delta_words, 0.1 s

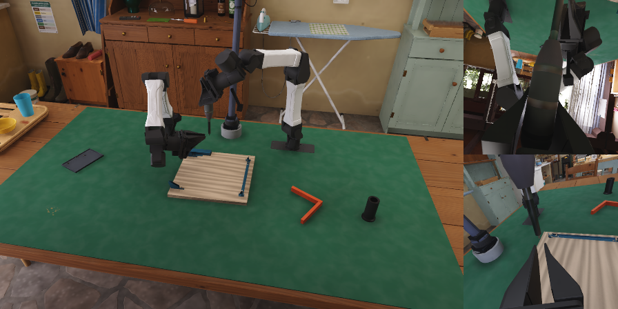R -118 763 1201, 95 22 23, 23 1 -97, 12. L -110 614 1210, -86 49 17, -19 1 -98, 35. Camera 916, 0 58 82, 100 0 0

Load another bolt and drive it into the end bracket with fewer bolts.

R left 10 near 2 tipaway 0 L near 1 tipaway 0 close 10
